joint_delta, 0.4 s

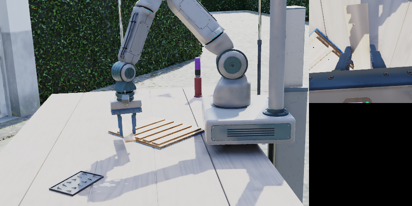R joints 3 34 23 123 -28 28 119, 456 118 72, 0 0 -100, 97 23 0, 37. Torso joints 506. Base. Camera 241 1649 574, 7 -97 -25, -100 -6 -4

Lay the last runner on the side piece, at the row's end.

R583490464507540487528490 B500500500
